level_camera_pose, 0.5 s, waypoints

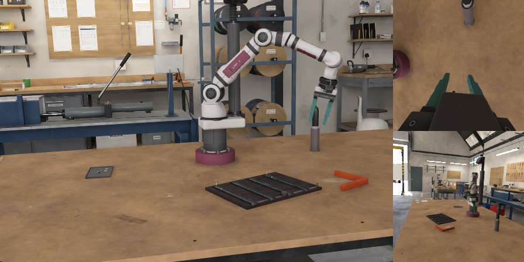R 479 271 1652, -17 96 20, 94 22 -26, 44. Camera 447, -1 18 98, 100 3 0
R620568663483596520594522474044

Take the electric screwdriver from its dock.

R630565697501592539599504489049
